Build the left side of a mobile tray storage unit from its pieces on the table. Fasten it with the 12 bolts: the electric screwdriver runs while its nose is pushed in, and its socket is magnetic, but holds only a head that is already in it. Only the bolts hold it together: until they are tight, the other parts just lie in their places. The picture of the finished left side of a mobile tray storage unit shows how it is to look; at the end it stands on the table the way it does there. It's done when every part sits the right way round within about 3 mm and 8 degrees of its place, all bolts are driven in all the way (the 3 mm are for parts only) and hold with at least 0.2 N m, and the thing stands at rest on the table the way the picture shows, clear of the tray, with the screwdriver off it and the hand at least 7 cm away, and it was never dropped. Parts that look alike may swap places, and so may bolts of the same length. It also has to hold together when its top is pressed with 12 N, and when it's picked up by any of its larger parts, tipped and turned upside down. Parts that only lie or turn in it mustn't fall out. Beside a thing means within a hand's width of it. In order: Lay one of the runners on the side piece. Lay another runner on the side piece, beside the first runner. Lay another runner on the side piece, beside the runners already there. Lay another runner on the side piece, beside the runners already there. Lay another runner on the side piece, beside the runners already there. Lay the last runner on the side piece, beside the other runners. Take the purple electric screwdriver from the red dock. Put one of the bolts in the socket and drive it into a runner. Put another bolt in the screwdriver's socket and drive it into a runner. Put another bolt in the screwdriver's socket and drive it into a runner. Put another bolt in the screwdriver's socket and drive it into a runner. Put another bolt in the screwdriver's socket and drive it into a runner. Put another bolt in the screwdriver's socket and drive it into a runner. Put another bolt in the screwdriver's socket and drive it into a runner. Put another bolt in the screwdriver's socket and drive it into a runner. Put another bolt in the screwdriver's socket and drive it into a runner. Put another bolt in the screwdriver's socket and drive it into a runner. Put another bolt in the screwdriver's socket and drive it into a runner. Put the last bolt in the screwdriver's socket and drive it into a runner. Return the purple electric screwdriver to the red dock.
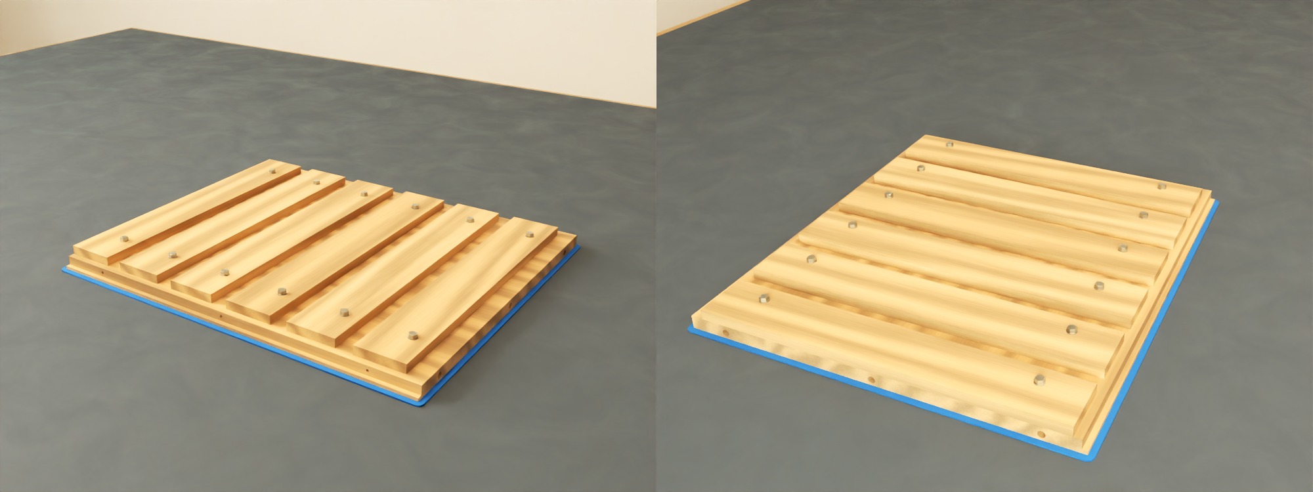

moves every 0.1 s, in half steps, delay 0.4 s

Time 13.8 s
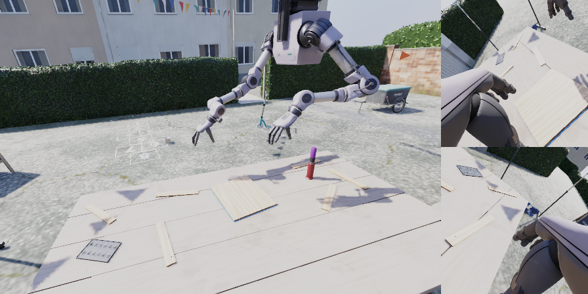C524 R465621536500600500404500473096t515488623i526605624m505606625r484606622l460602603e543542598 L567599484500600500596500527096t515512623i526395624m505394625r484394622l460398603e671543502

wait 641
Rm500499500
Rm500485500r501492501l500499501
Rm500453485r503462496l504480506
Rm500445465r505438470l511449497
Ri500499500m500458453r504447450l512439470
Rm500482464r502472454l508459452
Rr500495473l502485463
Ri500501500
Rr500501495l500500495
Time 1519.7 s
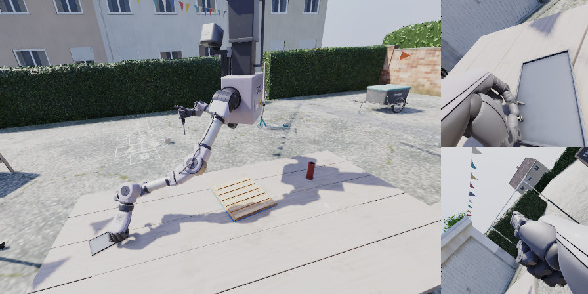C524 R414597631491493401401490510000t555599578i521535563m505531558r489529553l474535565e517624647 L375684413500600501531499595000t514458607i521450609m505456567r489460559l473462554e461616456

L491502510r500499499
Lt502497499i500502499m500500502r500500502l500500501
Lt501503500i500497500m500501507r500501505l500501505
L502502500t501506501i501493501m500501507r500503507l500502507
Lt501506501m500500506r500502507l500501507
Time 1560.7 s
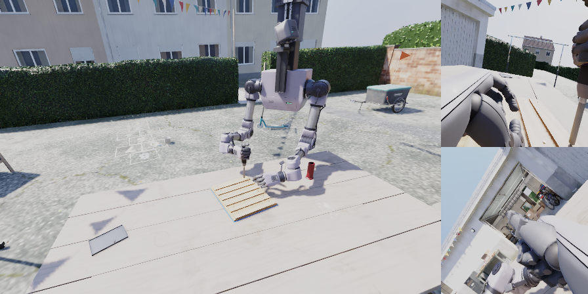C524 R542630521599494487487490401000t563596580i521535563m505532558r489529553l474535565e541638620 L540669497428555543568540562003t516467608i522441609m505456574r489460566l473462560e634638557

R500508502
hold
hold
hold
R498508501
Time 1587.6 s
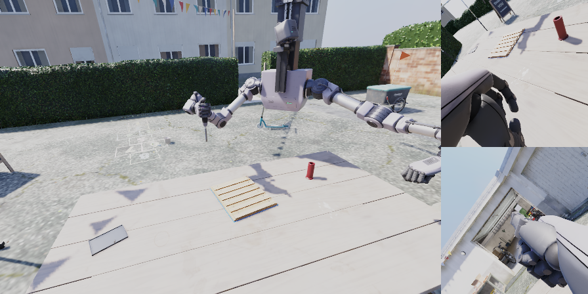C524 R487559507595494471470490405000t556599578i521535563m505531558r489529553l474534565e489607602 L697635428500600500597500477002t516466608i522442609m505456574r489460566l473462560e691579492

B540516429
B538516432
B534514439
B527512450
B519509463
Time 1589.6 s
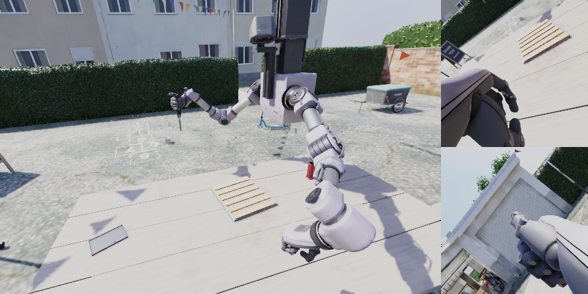C524 R435559549552494415415490449000t556599578i521535563m505532558r489529552l474534564e501607619 L539635349500600500557500418002t516466608i522442609m505456574r489460566l473462560e578579402

B511527452
B514534440
B516538432
B517539430
B517538431
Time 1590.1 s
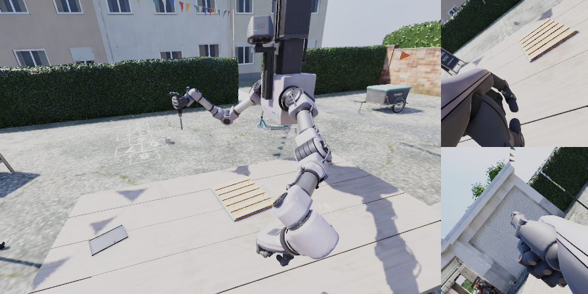C524 R436559555544494411410490457000t556599578i521535563m505532558r489529552l474534564e507607619 L522635347500600500550500413002t516466608i522442609m505456574r489460566l473462560e564579396

B515533440
B511526453
B507517468
B503508484
B500506489
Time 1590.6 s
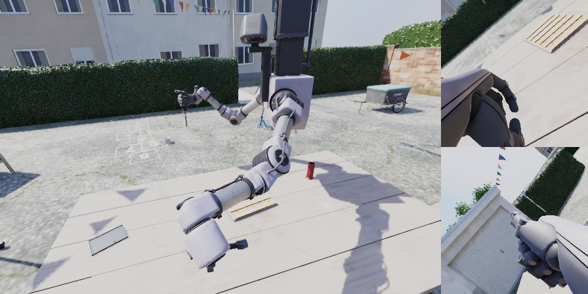C524 R439559570520494402402490481000t556599578i521535563m505532558r489529552l474534564e523607615 L469635347500600500526500403002t516466608i522442609m505456574r489460566l473462560e525579385

B499513478
B500524460
B501534444
B502541434
B502544429
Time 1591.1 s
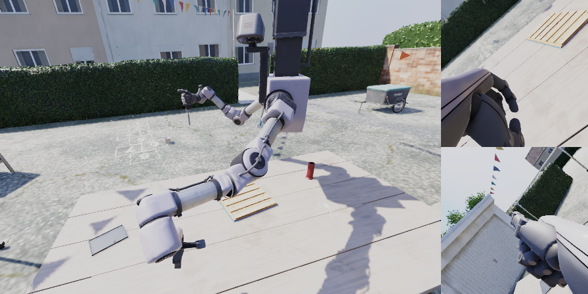C524 R442559575513494401401490487000t556599578i521535563m505532558r489529552l474534564e529607612 L457635351500600500519500402002t516466608i522442609m505456574r489460566l473462560e512579383

B501542432
B501538437
B501532446
B501523460
B500513479
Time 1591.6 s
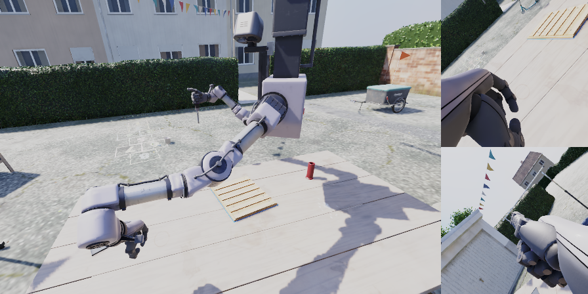C524 R457559584488494401401490512000t556599578i521535563m505532558r489529552l474534564e549607600 L416635363500600500494500400002t516466608i522442609m505456574r489460566l473462560e481579381

B499506490
B497508485
B494516469
B490526451
B487533439
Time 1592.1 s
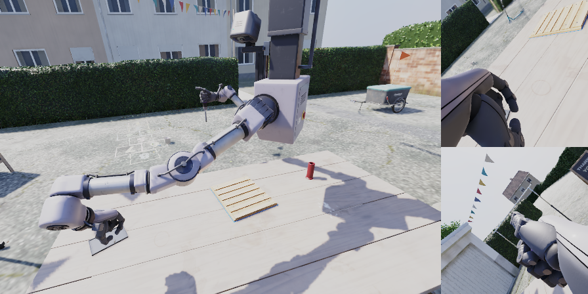C524 R464559587478494403403490523000t556599578i521535563m505532558r489529552l474534564e559607592 L400635372500600500484500401002t516466608i522442609m505456574r489460566l473462560e464579383

B486538430
B486540428
B487537433
B488533439
B491527451
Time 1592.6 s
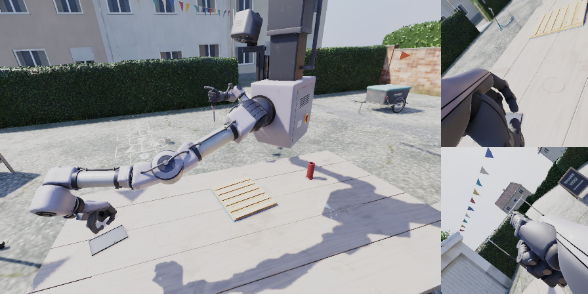C524 R485559589459494409410490541000t556599578i521535563m505532558r489529552l474534564e577607577 L379635391500600500465500406002t516466608i522442609m505456574r489460566l473462560e446579388

B493519465
B497509484
hold
hold
hold
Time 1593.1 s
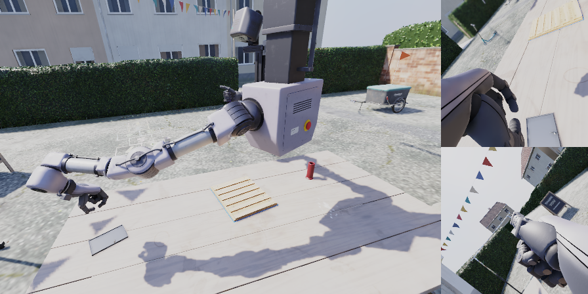C524 R502559587443494418418490557000t556599578i521535563m505532558r489529552l474534564e592607557 L363635410500600500448500414002t516466608i522442609m505456574r489460566l473462560e427579397

hold
hold
hold
hold
hold
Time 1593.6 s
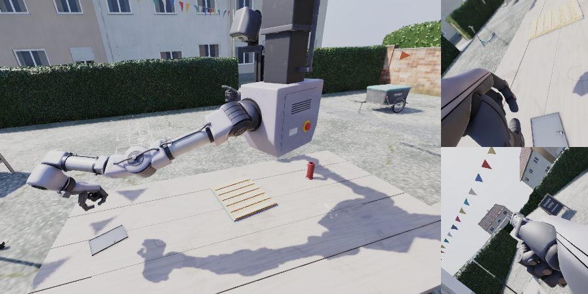C524 R502559587444494418418490557000t556599578i521535563m505532558r489529552l474534564e593607556 L363635410500600500449500414002t516466608i522442609m505456574r489460566l473462560e426579398

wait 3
R500504500 L500506500
R500516500e500518500 L500516500e500518500
R500530500e500532500 L500530500e500534498
R500542500e500546502 L500544500e500546498
R500550500e500552502 L500552500e500552500
R500560502e500562500 L500560502e500562500
R500566500e500570502 L500566500e500570498
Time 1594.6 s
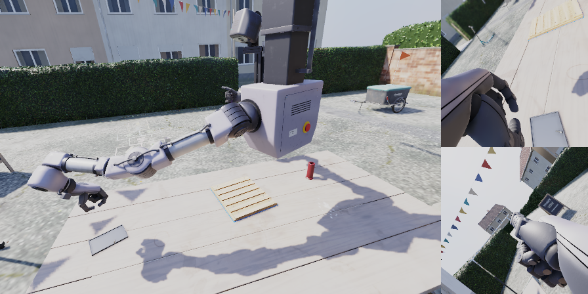C524 R502562587444494418418490557000t556599578i521535563m505532558r489529552l474534564e593611556 L363639410500600500449500414002t516466608i522442609m505456574r489460566l473462560e426583398

R500568500e499576504 L500570500e499578498
R500572500e496584507 L498574500e498586500
R502566500e495586511 L498568500e496588499
R501564502e495590513 L496564501e495590497
R501558502e492590517 L496558499e495590497
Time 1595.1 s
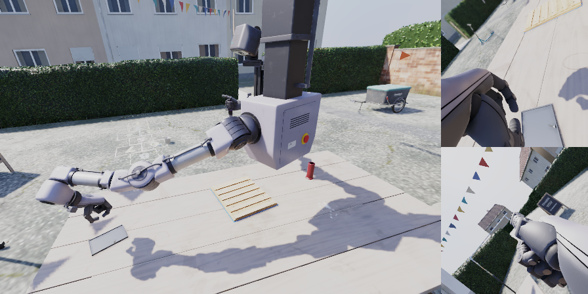C524 R502580587444493418418490557000t556599578i521535563m505532558r489529552l474534564e593625555 L363657411500600500449500414002t516466608i522442609m505456574r489460566l473462560e427597398

R500546500e491584518 L496548499e493582496
R500532500e491574518 L494534499e493572496
R500522500e491560518 L494522501e493560496
Re492542517 L496508499e495544497
Re495528513 Le497528497
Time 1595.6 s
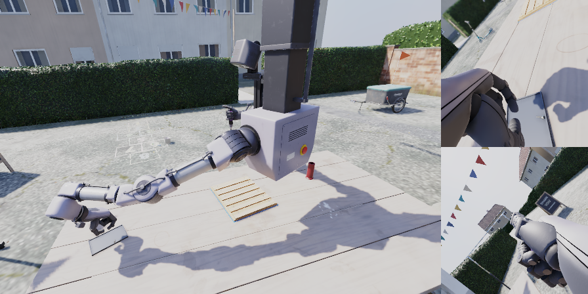C524 R502594587443493418418490557000t556599578i521535563m505532558r489529552l474534564e594638554 L364671410499600499449499414002t516466608i522442609m505456574r489460566l473462560e427610398

L498500500
hold
hold
hold
hold
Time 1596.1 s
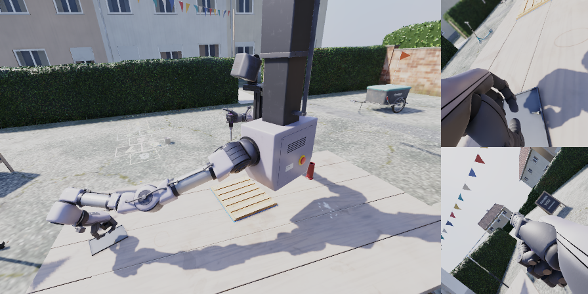C524 R502597587444494418418490557000t556599578i521535563m505532558r489529552l474534564e593646556 L363673410500600500449500414002t516466608i522442609m505456574r489460566l473462560e426618398

hold
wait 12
L506506501500498500500
L516520502500496500500
L527530500500494500500
L533534502502492500500
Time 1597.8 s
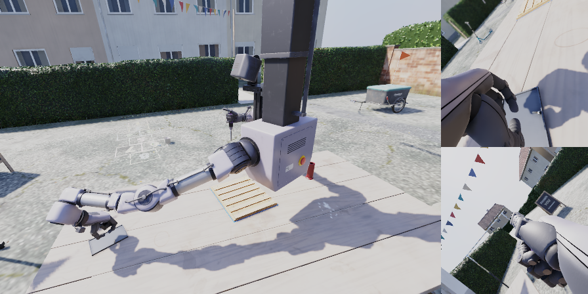C524 R502597587444494418418490557000t556599578i521535563m505532558r489529552l474534564e593646556 L363674410500600500449500414002t516466608i522442609m505456574r489460566l473462560e426618398

L526530504502494500500
L512526503
L501522502
L500518502
L500514500
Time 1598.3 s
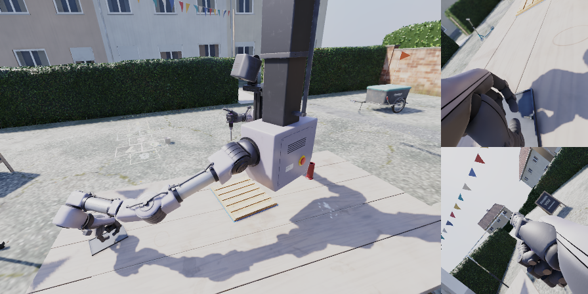C524 R502597587444494418418490557000t556599578i521535563m505532558r489529552l474534564e593646556 L368680411500600500452500412002t516466608i522442609m505456574r489460566l473462560e432619383

L500510500
L500506500
L500504502
L500504500
hold
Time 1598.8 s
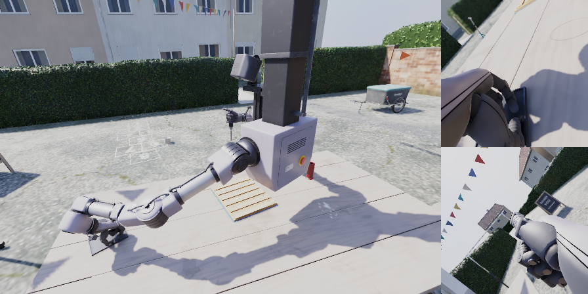C524 R502597587444494418418490557000t556599578i521535563m505532558r489529552l474534564e593646556 L369685411500600500453500412002t516466608i522442609m505456574r489460566l473462560e432621385

Lt500500501
Li500499501
hold
hold
Lt499501501
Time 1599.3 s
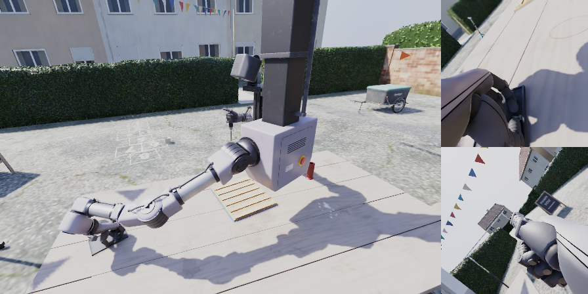C524 R502597587444494418418490557000t556599578i521535563m505532558r489529552l474534564e593646556 L369685411500600500453500412001t516465608i522442609m505456574r489460566l473462560e432622385

hold
L500506502
Li500500501
Lt500499500i500501500
L502506500t501497499i500503499m500500498r500500499l500500499
Lt501494498i500506497m500500497r500500497l500500497
L502504500m500500497
